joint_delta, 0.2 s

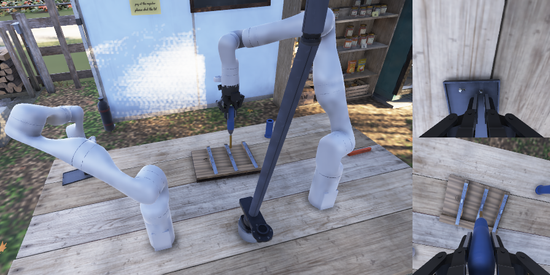R joints 18 24 -30 84 12 75 -37, 416 -54 1040, -1 -1 -100, 20 -98 1, 32. L joints -60 66 -58 80 63 67 74, 527 659 792, -1 9 -100, -99 -14 0, 10. Camera -545 268 1596, 81 -17 -56, -24 -97 -5

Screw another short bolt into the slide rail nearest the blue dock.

R500500500499500502500490 L501502502501502497498501
